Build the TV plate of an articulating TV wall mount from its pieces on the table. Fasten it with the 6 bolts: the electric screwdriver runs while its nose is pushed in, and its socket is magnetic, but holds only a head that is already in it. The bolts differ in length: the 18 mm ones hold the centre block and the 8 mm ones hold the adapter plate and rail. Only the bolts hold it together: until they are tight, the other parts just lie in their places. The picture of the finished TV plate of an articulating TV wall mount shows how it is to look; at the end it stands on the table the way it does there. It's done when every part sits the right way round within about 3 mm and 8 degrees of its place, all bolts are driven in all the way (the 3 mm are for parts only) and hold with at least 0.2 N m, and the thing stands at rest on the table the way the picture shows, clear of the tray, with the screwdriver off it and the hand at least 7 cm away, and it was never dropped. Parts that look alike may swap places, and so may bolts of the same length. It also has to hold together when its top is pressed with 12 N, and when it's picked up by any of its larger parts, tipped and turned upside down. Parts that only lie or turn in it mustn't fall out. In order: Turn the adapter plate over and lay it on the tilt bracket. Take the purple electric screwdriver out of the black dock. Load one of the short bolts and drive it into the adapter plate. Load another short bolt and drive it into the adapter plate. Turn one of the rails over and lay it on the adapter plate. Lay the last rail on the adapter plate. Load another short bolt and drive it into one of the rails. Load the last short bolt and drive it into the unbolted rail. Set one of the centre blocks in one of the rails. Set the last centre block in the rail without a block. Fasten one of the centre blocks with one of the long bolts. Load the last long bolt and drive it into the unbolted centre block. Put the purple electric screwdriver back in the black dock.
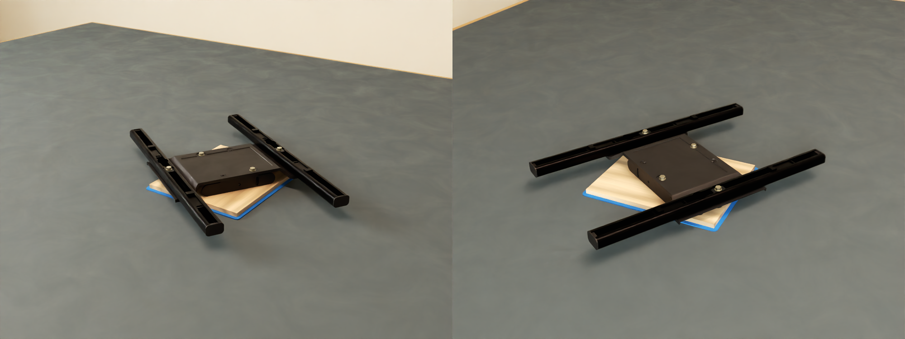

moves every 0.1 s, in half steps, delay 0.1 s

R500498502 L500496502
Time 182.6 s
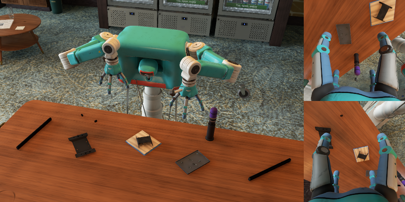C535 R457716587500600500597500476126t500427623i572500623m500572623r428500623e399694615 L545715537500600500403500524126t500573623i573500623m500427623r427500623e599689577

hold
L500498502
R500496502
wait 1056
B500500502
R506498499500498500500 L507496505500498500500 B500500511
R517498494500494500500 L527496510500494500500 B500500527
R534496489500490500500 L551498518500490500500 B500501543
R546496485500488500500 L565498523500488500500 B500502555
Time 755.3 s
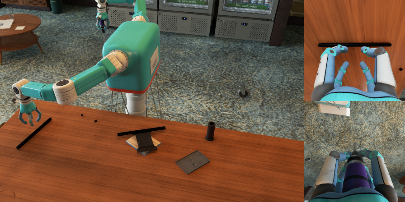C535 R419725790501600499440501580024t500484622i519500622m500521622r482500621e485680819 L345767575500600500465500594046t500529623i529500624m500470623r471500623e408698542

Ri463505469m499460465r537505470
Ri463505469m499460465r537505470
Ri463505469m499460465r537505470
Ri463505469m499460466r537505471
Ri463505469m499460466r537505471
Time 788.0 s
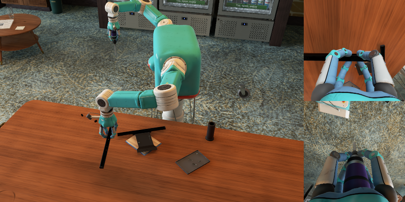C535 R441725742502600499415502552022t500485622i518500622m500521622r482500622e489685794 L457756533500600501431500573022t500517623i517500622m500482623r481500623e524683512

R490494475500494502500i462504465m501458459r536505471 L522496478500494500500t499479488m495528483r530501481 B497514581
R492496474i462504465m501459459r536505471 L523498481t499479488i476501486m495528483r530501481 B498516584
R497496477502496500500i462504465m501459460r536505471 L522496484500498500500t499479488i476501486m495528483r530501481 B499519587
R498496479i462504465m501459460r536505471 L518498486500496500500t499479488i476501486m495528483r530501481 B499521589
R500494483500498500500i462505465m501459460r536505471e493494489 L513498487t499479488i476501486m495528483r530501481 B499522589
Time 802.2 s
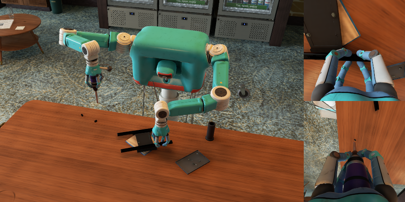C535 R431725600501600502418502442023t500485622i518500622m500521622r482500622e389683658 L517779544500600500554500584021t500517623i518500622m500482622r482500623e588717559

Ri462505464m501459460r535506472 Lt498479488i478503487m492526484r529503482
Ri462505464m501459460r535506472 Lt498479488i478503487m492526484r529503482
Ri462505464m501459460r535506472 Lt498479488i478503487m492525484r529503482
Ri462505464m501459460r535506472 Lt498479488i478503487m492525485r529503482
Ri462505464m501459460r535506472 Lt498479488i478503487m492525485r529503482
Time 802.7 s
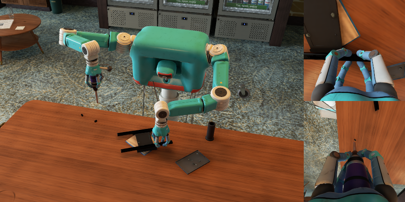C535 R431725600501600502418502442023t500485622i518500622m500521622r482500622e389683658 L517779544500600500554500584021t500517623i518500622m500482622r482500623e588717559

Ri462505464m501459460r535506472 Lt498479488i478503487m492525485r529503482
Ri462505464m501459460r535506473 Lt498479488i478503487m492525485r529503482
Ri462505464m501459460r535507473 Lt498479488i478503487m492525485r529503482
Ri462505464m501459460r535507472 Lt498479488i478503487m492525485r529503482
Ri462505464m501459460r535507472 Lt498479488i478503487m492525485r529503482
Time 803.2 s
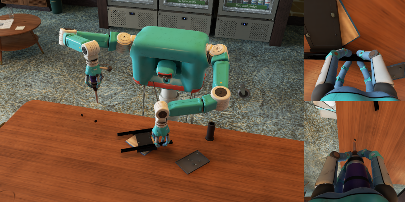C535 R431725600501600502418502442023t500485622i518500622m500521622r482500622e389683658 L517779544500600500554500584021t500517623i518500622m500482622r482500623e588717559

Ri462505464m501459460r535507473 Lt498479488i478503487m492525485r529503482
Ri462505464m501459460r535507473 Lt498479488i478503487m492525485r529503482
Ri462505464m501459460r535507473 Lt498479488i478503487m492525485r529503482
Ri462505464m501459460r535507473 Lt498479488i478503487m492525485r529503482
Ri462505464m501459460r535507473 Lt498479488i478504487m492525485r529503482
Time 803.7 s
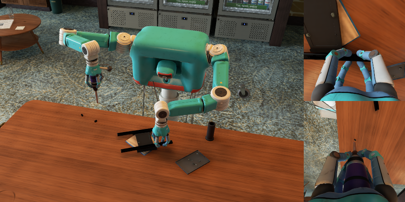C535 R431725600501600502418502442023t500485622i518500622m500521622r482500622e389683658 L517779544500600500554500584021t500517623i518500622m500482622r482500623e588717559

Ri462505464m501459460r535507473 Lt498479488i478504487m492525485r529503482
Ri462505464m501459460r535507473 Lt498479488i478504487m492525485r529503482
Ri462505464m501459460r535507473 Lt498479488i478504487m492525485r529503482
Ri462505464m501459460r535507473 Lt498479488i478504487m492525485r529503482
Ri462505464m501459460r535507473 Lt498479488i478504487m492525485r529503482
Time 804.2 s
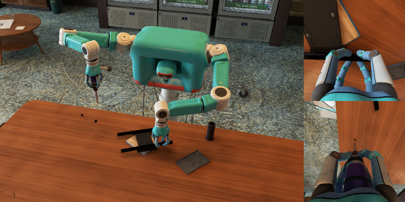C535 R431725600501600502418502442023t500485622i518500622m500521622r482500622e389683658 L517779544500600500554500584021t500517623i518500622m500482622r482500623e588717559

Ri462505464m501459460r535507473 Lt498479488i478504487m492525485r529503482
Ri462505464m501459460r535507473 Lt498479488i478504487m492525485r529503482
Ri461506464m501459460r535507473 Lt498479488i478504487m492525485r529503482
Ri461506464m501459460r535507473 Lt498479488i478504487m492525485r529503482
Ri462506464m501459460r535507473 Lt498479488i478504487m492525485r529504482
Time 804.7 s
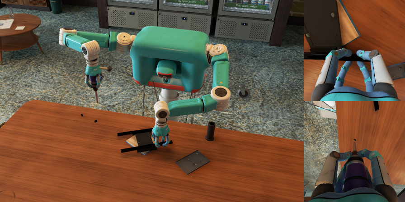C535 R431725600501600502418502442023t500485622i518500622m500521622r482500622e389683658 L517779544500600500554500584021t500517623i518500622m500482622r482500623e588717559

Ri462506464m501459460r535507473 Lt498479488i478504487m492525485r529504482
Rt501518489i461506464m501459460r535507473 Lt498479488i478504487m492525485r529504482
Ri461506464m501459460r535507473 Lt498479488i478504487m492525485r529504482
Ri461506464m501459460r535507473 Lt498479488i478504487m492525485r529504482
Ri462506464m501459460r535507473 Lt498479488i478504487m492525485r529504482
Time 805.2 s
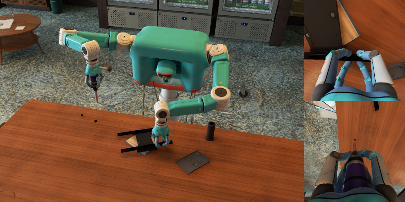C535 R431725600501600502418502442023t500485622i518500622m500521622r482500622e389683658 L517779544500600500554500584021t500517623i518500622m500482622r482500623e588717559

Ri462506464m501459460r535507473 Lt498479487i478504487m492525485r529504482
Ri461506464m501459460r535507473 Lt498479487i478504487m492525485r529504482
Ri461506464m501459460r535507473 Lt498479488i478504487m492525485r529504482
Ri461506464m501459460r535507473 Lt498479488i478504487m492525485r529504482
Ri461506464m501459460r535507473 Lt498479488i478504487m492525485r529504482
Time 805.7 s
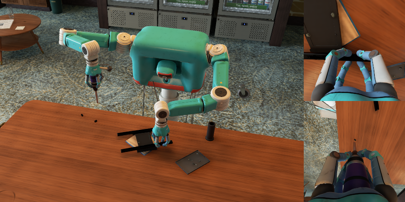C535 R431725600501600502418502442023t500485622i518500622m500521622r482500622e389683658 L517779544500600500554500584021t500517623i518500622m500482622r482500623e588717559

Ri461506464m501459460r535507473 Lt498479488i478504487m492525485r529504482
Ri461506464m501459460r535507473 Lt498479487i478504487m492525485r529504482
Ri461506464m501459460r535507473 Lt498479487i478504487m492525485r529504482
Ri461506464m501459460r535507473 Lt498479488i478504487m492525485r529504482
Ri461506464m501459460r535507473 Lt498479488i478504487m492525485r529504482
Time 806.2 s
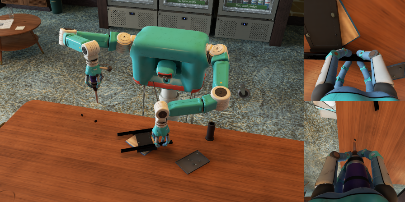C535 R431725600501600502418502442023t500485622i518500622m500521622r482500622e389683658 L517779544500600500554500584021t500517623i518500622m500482622r482500623e588717559

Ri461506464m501459460r535507473 Lt498479488i478504487m492525485r529504482
Ri461506464m501459460r535507473 Lt498479487i478504487m492525485r529504482
Ri461506464m501459460r535507473 Lt498479487i478504487m492524485r529504482
Ri461506464m501459460r535507473 Lt498479487i478504487m492524485r529504482
Ri461506464m501459460r535507473 Lt498479488i478504487m492524485r529504482
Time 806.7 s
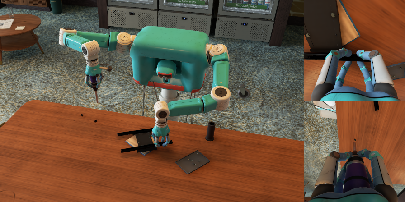C535 R431725600501600502418502442023t500485622i518500622m500521622r482500622e389683658 L517779544500600500554500584021t500517623i518500622m500482622r482500623e588717559

Ri461506464m501459460r535507473 Lt498479488i478504487m492524485r529504482
Ri461506464m501459460r535507473 Lt498479487i478504486m492524485r529504482
Ri461506464m501459460r535507473 Lt498479487i478504486m492524485r529504482
Ri461506464m501459460r535507473 Lt498479487i478504487m492524485r529504482
Ri461506464m501459460r535507473 Lt498479487i478504487m492524485r529504482
Ri461506464m501459460r535507473 Lt498479488i478504487m492524486r529504482
Ri461506464m501459460r535507473 Lt498479488i478504487m492524486r529504482
